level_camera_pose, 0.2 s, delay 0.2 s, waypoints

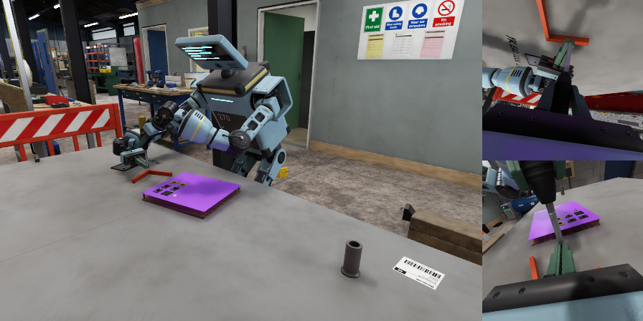R -436 451 1257, 76 26 -60, -62 0 -78, 2. L -427 338 1249, -64 70 32, -45 0 -89, 30. Base. Camera 523, 0 32 95, 100 0 0
R391613564576526440438500422002 L393584562436570532455500411030 B500500500

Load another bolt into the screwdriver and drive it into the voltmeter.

R391613564576525440438500421010 L393584562436570532455500411000
